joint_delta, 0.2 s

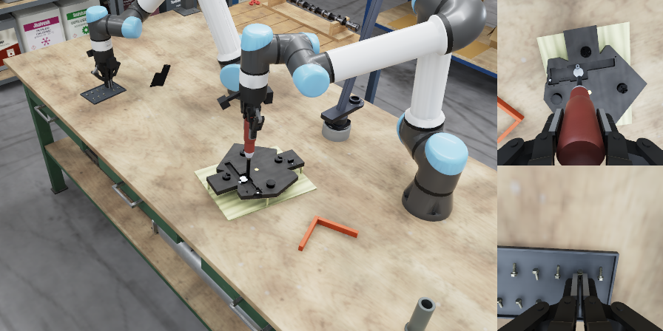R joints -54 22 114 135 90 -153, 476 -768 28, 0 2 -100, -99 -15 0, 2. L joints 32 8 97 106 89 10, 449 21 242, 0 -2 -100, -37 -93 2, 36. Camera 1241 849 1063, -53 -55 -64, -74 67 4

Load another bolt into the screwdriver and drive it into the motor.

R500495499494500500498 L500500497496500500490
